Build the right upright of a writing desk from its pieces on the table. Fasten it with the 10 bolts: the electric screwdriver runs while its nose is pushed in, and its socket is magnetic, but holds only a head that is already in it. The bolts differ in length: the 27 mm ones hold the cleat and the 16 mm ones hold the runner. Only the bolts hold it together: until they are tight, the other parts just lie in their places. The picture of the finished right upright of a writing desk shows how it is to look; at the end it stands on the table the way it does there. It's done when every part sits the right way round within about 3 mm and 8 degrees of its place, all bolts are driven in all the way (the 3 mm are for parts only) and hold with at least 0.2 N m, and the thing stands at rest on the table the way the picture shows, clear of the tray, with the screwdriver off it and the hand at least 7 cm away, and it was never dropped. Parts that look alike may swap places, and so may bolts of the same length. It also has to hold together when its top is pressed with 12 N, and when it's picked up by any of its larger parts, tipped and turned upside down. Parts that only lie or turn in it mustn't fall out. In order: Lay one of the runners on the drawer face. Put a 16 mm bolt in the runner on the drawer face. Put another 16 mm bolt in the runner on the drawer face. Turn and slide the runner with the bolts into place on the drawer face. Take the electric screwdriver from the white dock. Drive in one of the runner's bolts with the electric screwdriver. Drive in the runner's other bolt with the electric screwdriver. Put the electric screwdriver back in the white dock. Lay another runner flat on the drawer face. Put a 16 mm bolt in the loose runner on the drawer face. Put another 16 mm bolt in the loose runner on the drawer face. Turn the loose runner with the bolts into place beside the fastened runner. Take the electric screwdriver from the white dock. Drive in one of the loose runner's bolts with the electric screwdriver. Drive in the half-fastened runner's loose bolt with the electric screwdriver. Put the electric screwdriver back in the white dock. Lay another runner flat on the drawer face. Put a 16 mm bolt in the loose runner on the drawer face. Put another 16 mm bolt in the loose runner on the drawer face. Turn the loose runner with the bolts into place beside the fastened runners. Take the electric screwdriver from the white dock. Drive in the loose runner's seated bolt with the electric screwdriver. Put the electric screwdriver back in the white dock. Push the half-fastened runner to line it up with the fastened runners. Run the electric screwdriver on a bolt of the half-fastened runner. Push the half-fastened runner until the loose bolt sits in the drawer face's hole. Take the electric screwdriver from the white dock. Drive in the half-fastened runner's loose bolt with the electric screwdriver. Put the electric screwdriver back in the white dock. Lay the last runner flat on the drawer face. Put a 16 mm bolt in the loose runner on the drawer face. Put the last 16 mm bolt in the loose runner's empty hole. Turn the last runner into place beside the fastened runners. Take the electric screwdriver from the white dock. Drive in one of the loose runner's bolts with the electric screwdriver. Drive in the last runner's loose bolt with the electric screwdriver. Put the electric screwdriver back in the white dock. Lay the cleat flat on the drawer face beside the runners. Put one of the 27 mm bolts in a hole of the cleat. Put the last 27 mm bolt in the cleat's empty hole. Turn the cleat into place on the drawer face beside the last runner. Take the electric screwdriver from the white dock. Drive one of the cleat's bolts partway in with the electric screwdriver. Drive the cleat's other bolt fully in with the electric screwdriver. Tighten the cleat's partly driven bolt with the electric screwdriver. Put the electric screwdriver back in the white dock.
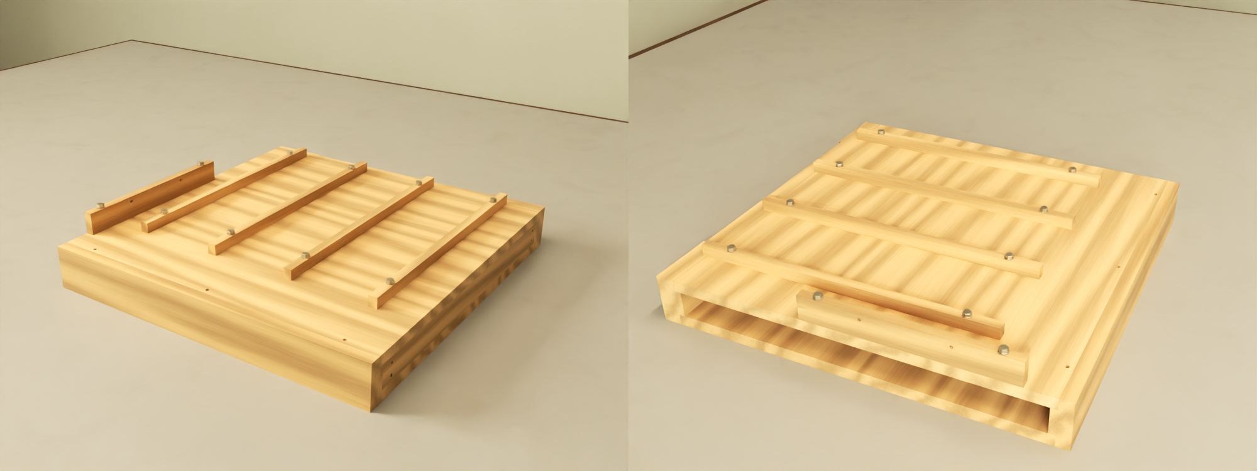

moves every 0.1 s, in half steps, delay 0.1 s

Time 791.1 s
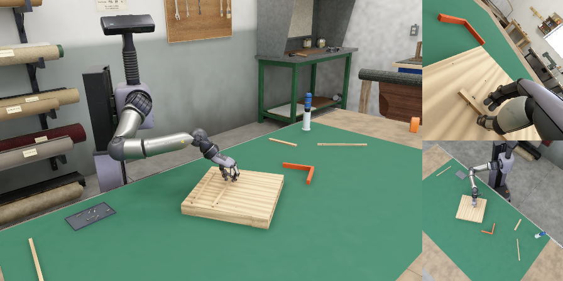C522 R513651531510599505593492464016t512525605i520554606m506553605r492533556e412617534

hold
hold
Rt500501499
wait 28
R496500503
R494500504
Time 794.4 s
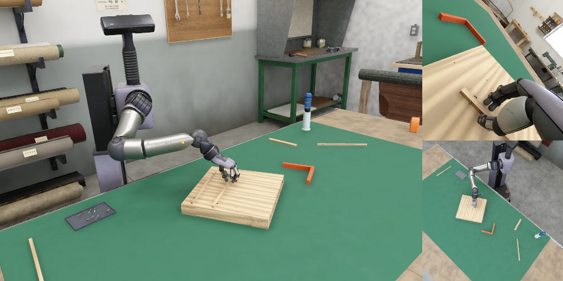C522 R513652531510599505593492464015t513526604i520554606m506553605r492533556e412617534

hold
R496498504
R496498504
hold
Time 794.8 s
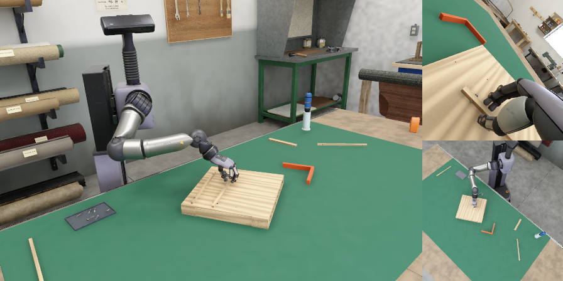C522 R512652531510599505593492464015t513526604i520554606m506553605r492533556e411617535

R496498503
R496498503
hold
hold
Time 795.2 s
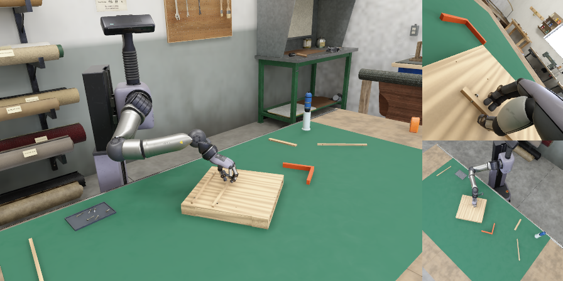C522 R512652532510599505593492464015t513526604i520554606m506553605r492533556e410617535

R498498504
R498500504
hold
hold
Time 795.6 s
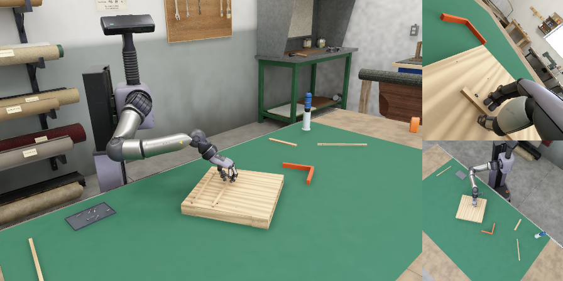C522 R511652532510599505593492464015t513526604i520554606m506553605r492533556e410617535

R499498502
hold
hold
hold
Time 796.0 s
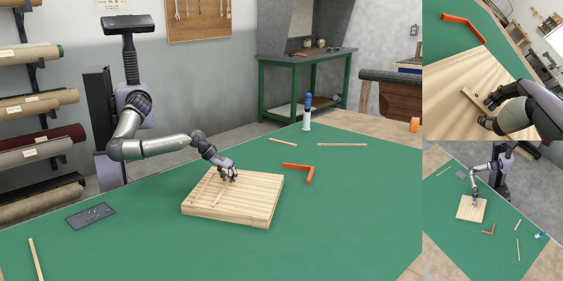C522 R511652532510599505593492464015t513526604i520554606m506553605r492533556e410618535

hold
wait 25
R501498503
R504496502
R504496500
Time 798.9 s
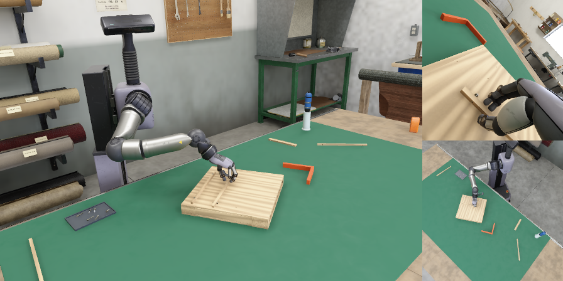C522 R511652532510599505593492464015t513526604i520554606m506553605r492533556e410618535

R504500500
hold
hold
hold
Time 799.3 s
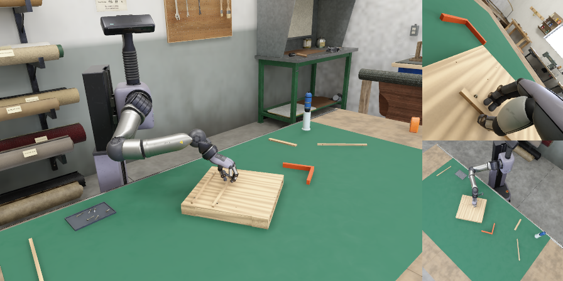C522 R512652532510599505593492464015t513526604i520554606m506553605r492533556e410617535

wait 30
R502500501
hold
R504500500
R504498500
R504498500
hold
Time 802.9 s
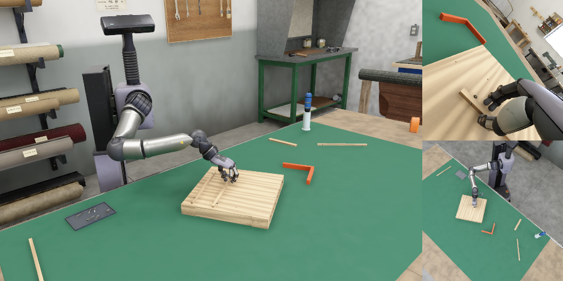C522 R512652531510599505593492464015t513526604i520554606m506553605r492533556e411617534

R504498502
hold
R504498502
hold
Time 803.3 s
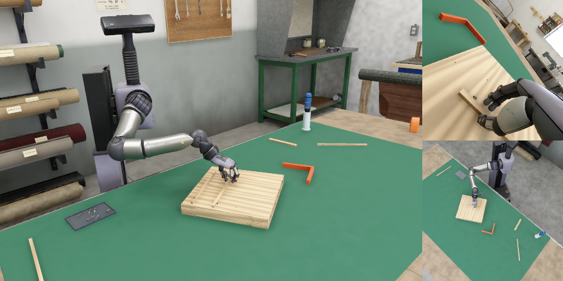C522 R513652531510599505593492464015t513526604i520554606m506553605r492533556e411617534

hold
hold
hold
hold
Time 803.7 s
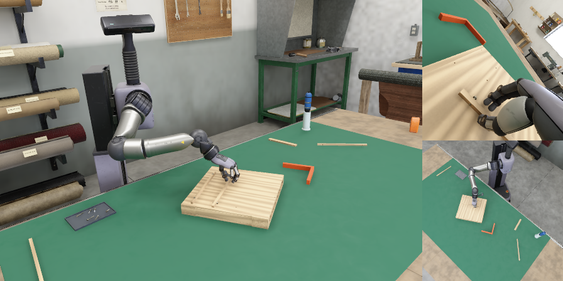C522 R513652531510599505593492464015t513526604i520554606m506553605r492533556e412616534

hold
R499498502
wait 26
R502498501
R502500501
hold
R502500501
R504498502
hold
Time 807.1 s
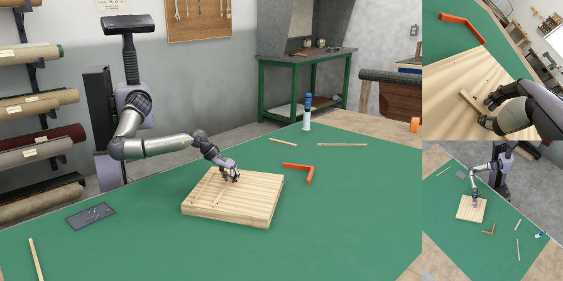C522 R513652531510599505593492464015t513526604i520554606m506553605r492533556e412616534

R502498501
hold
hold
hold
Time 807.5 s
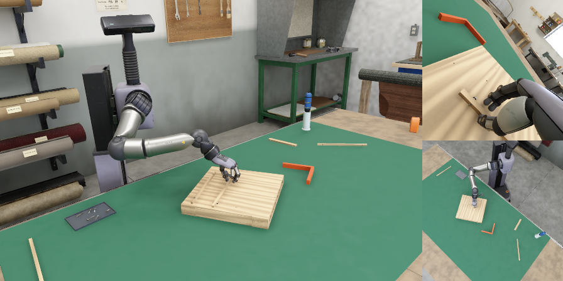C522 R514652531510599505593492464015t513526604i520554606m506553605r492533556e412616534

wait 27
R498496504
R496496503
R496498503
R496502503
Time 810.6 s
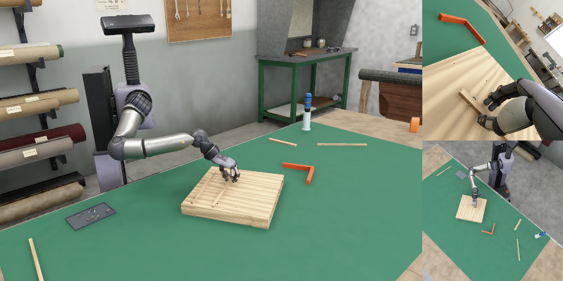C522 R513651531510599505593492464015t513526604i520554606m506553605r492533556e412616534

hold
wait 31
R499498502
R496498504
R494500504
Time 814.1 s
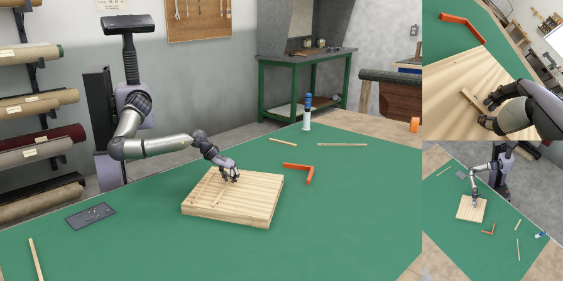C522 R513652531510599505593492464015t513526604i520554606m506553605r492533556e411616534

R494500504
hold
R496498503
hold
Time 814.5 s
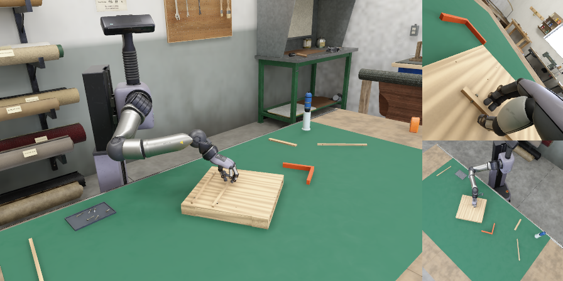C522 R512652532510599505593492464015t513526604i520554606m506553605r492533556e411617535

R496498503
hold
R496500503
R498500504
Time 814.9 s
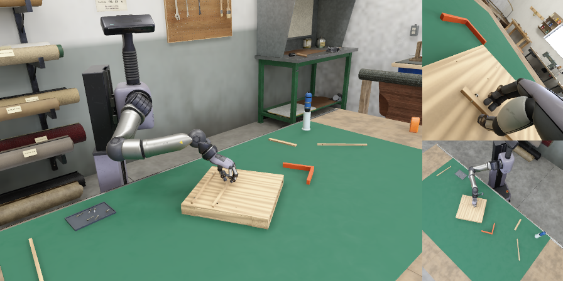C522 R512652532510599505593492464015t513526604i520554606m506553605r492533556e410617535

hold
hold
hold
hold
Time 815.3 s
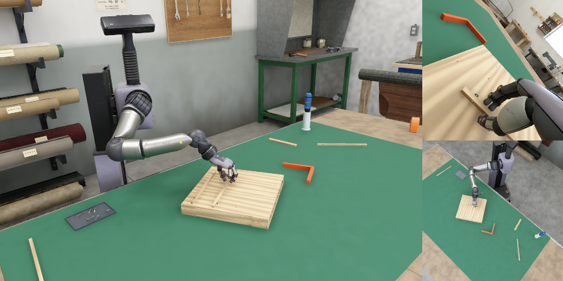C522 R511652532510599505593492464015t512526604i520554606m506553605r492533556e410617535

Rt500499501
hold
hold
Rt501498500
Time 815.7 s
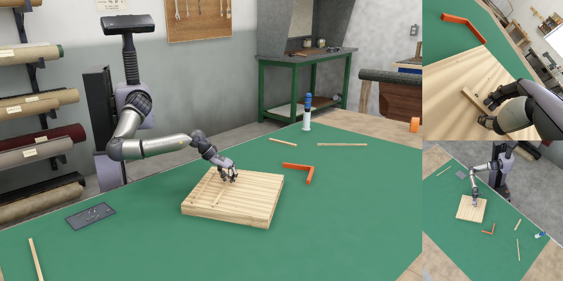C522 R511652532510599505593492464015t513526604i520554606m506553605r492533556e410617535

hold
hold
hold
hold
hold
hold
hold
hold
hold
Rt500498501
hold
hold
Rt499498500
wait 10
R502496501
R504490502
R504480500
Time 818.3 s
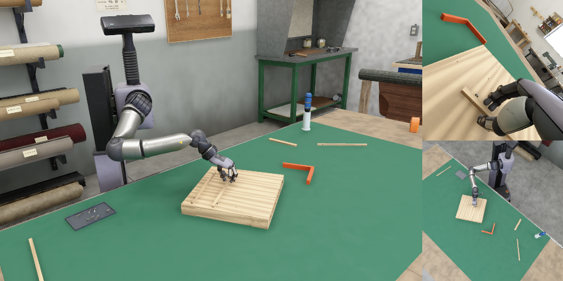C522 R511652532510599505593492464016t512524605i520554606m506553605r492533556e410617535

R504466500t500501500
R504462502
hold
R501484503
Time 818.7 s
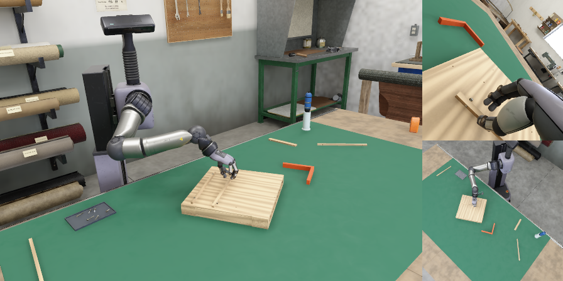C522 R512647532510599505593492464016t512525605i520554606m506553605r492533556e411616534

hold
hold
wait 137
R499490502
R499472502
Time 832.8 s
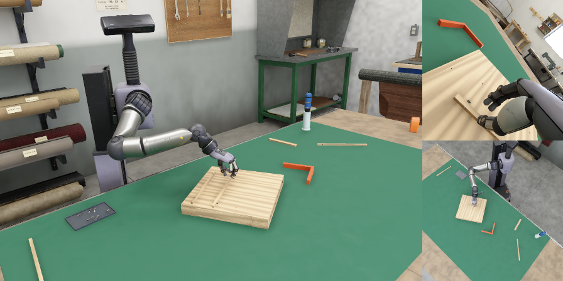C522 R512646532510599505593492464016t512525605i520554606m506553605r492533556e411616534

R499462502e507502499
R499468502
hold
hold
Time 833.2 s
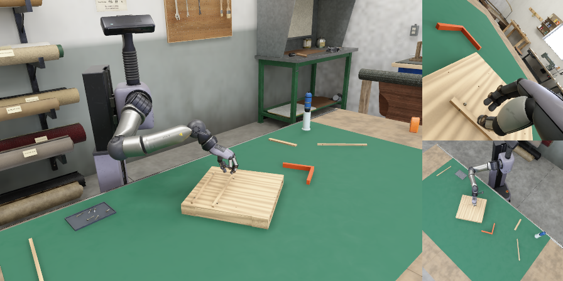C522 R512642532510599505593492464016t512525605i520554606m506553605r492533556e412616534

hold
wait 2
R502498501
Rt500498501i500503501m500498499
Rt500488502i499514502m499490490
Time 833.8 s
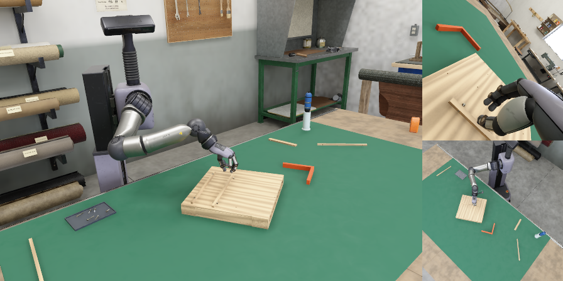C522 R512641532510599505593492464016t512525605i520554606m506553605r492533556e412616534

Rt500476501i498526501m499484476
Rt500470498i495530498m499486465
Rt500475497i495522496m501493471
Ri495511497m501500482
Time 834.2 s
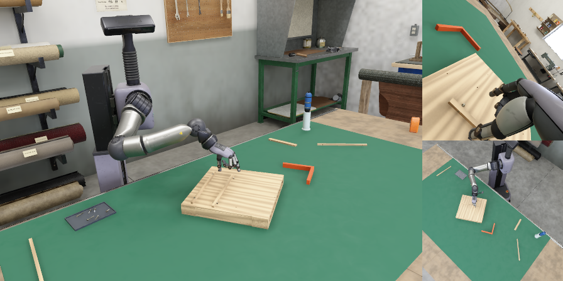C522 R512641532510599505593492464047t512500606i517582606m504536575r492533556e412616534

Rm501500492
Rm500500496
hold
Rt501508500i500493501
Rt501513496i500488494
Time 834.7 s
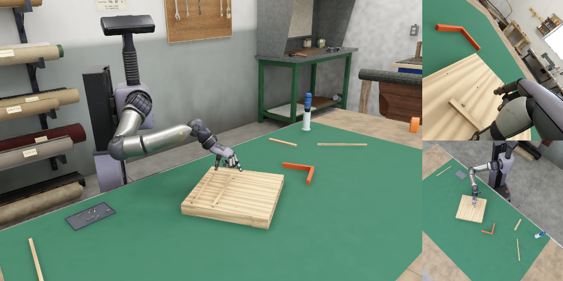C522 R512641532510599505593492464060t512490603i513588604m505536563r492533556e412616534

Rt500515490i500488491
Rt500513487i500491488
Rt500511490i500492490
Rt501511495i501490495
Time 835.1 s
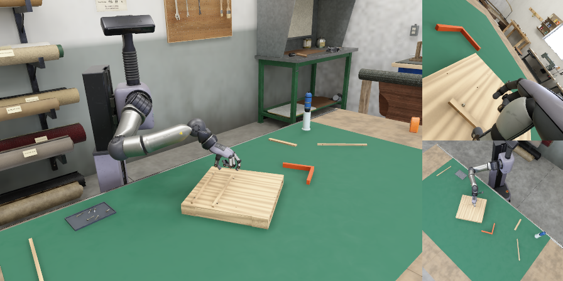C522 R512641532510599505593492464035t513506596i513573597m505536563r492533556e412616534

Rt501510498i501490497
Rt501510499i501490499
Ri501494500
Ri500495500
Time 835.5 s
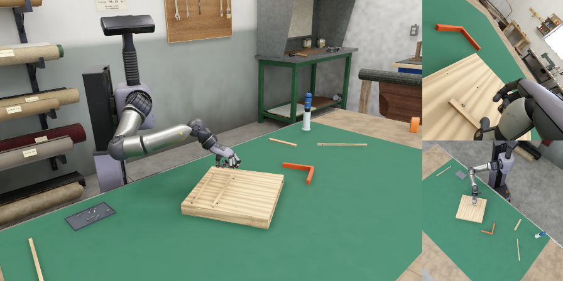C522 R512641532510599505593492464017t514519591i514561592m505536563r492533556e412616534

Rt500498499i501496498m500500499r500500499
Rt500506497i502488494m500500498r500500498
Rt501515494i504481490m500500497r500500497
Rt502517493m500500497
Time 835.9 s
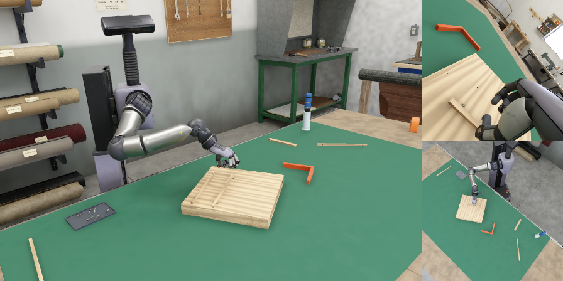C522 R512641532510599505593492464010t514522589i515553590m505536562r492534555e412616534

Rt500496503i498509505m500500502r500500502
Rm500500502
hold
Rm500500501
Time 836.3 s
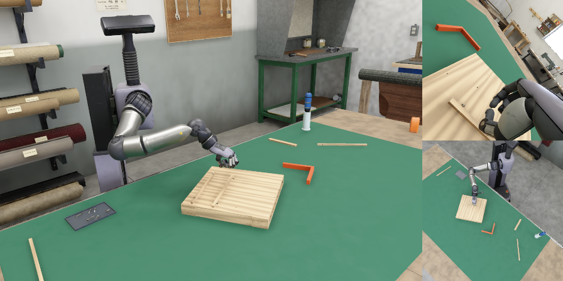C522 R512641532510599505593492464003t515528589i515551590m505536561r492533555e412616534

hold
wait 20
R499498497498504499500
R498498486499522502500
R497500471499542502500
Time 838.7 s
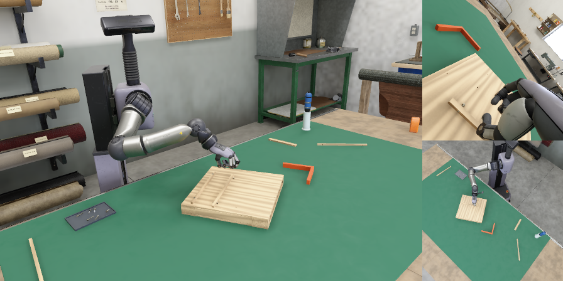C522 R512641531510599505593492464010t514524591i514555592m505536562r492534556e412616534

R496500460499558502500
R494500450499568502500
R496498446499572502500
R494498445499574502500
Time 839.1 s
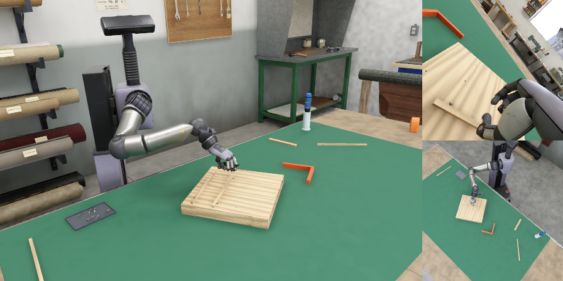C522 R511641526510599502581493441010t514524591i514555592m505536562r492534556e414614533

R491498446499574502500
R488498449499572502500
R484498452498572504500
R480496454501572503500
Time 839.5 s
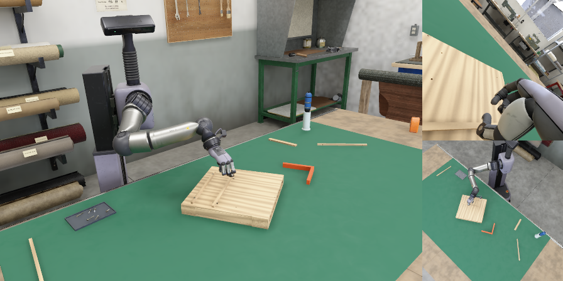C522 R510641517509600499551494414010t514524591i514555592m505536562r492534556e418611532

R478496455501574503500
R475498456501574503500
R472498459501574503500
R470500462501572503500
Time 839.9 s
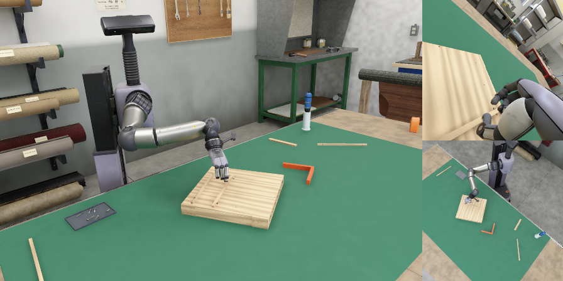C522 R507641509506600497514496401010t514524591i514555592m505536562r492534556e424606532

R467500463501572503500
R466500465501572503500
R464498469501572503500
R461496471501574503500
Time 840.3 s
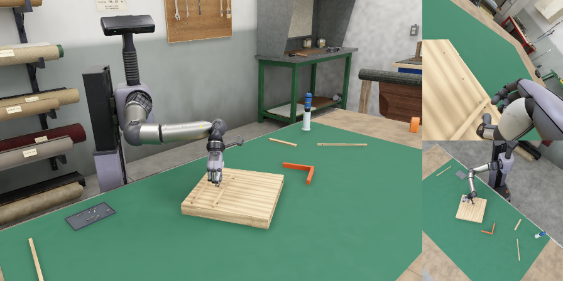C522 R502642503503600496475497403010t514524591i514556592m505536562r492534556e430601532

R460496473502574501500
R459496475502574501500
R458498477502572501500
R457498478502572501500
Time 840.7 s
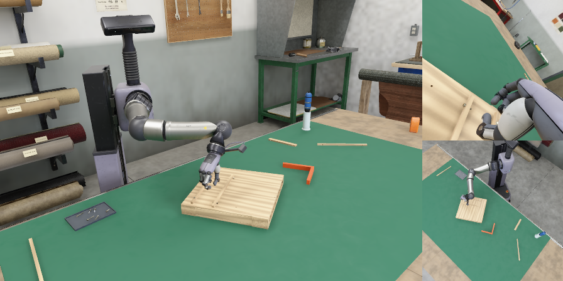C522 R496642498501600496439498421010t514524591i514556592m505536562r492534556e435596533

R454498481502572501500
R453498483502572501500
R451498486500572500500
R451496491501572498500e515484505
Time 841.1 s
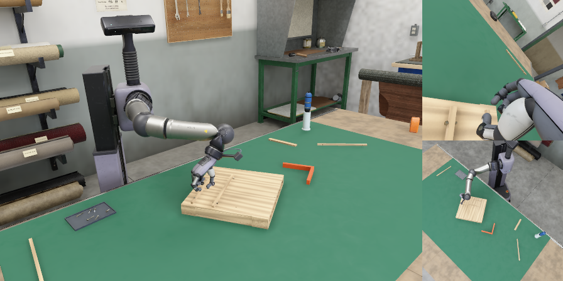C522 R489642494500600498413499451010t514524591i514556592m505536562r492534556e439593534

R449498494501572498500e511478505
R448496496503574499500e509474505
R447496498503574499500
R447498498501572498500
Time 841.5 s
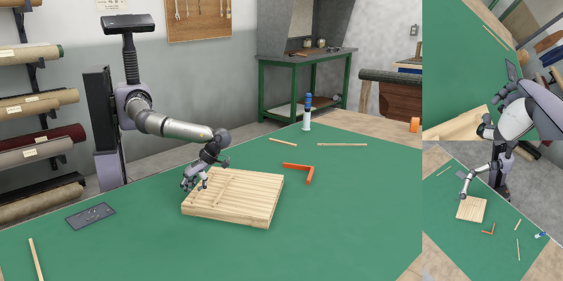C522 R481642492500600499401499488010t514524591i514556592m505536562r492534556e440590535

R451500500501566498500
R457500501501558498500
R470498503
R483498503500522500500
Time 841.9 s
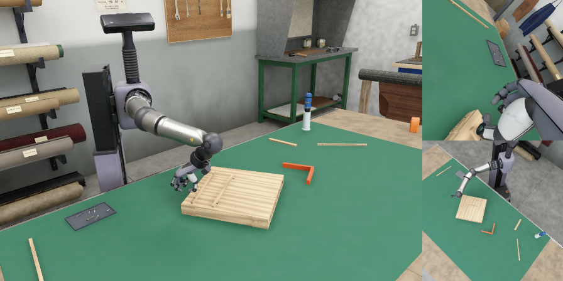C522 R473642492500600500403501525010t514524591i514556592m505536562r492534556e440588535

hold
hold
R498498504
hold
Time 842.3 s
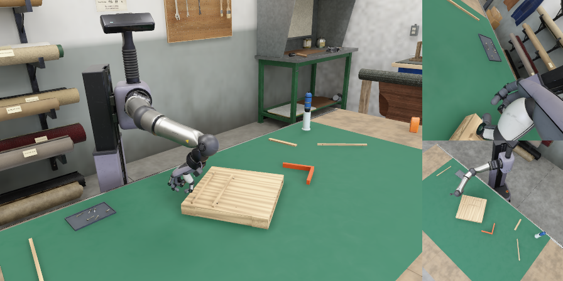C522 R471642492501600500406501534010t514524591i514556592m505536562r492534556e439588535

hold
hold
B505503500
B515509500
B528516500
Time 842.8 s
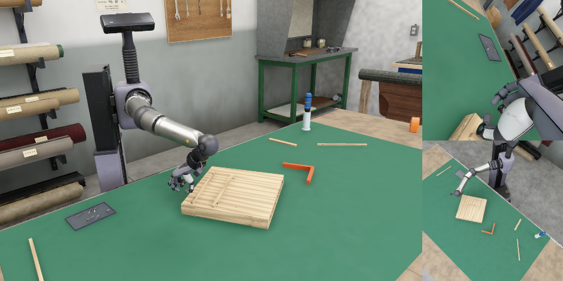C522 R472642492501600500406501534010t514524591i514556592m505536562r492534556e440588535

B539522500
B547526500
B551529500
B552530500
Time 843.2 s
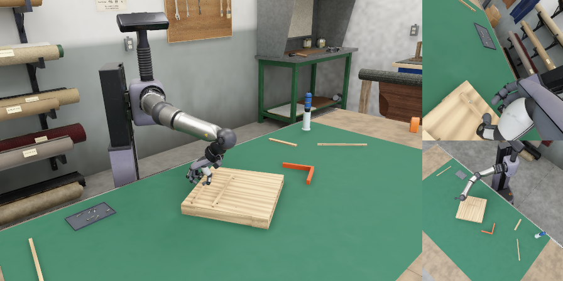C522 R488642505500600500406501534010t514524591i514556592m505536562r492534556e454588546

B550528500
B544524500
B535520501
B523514501
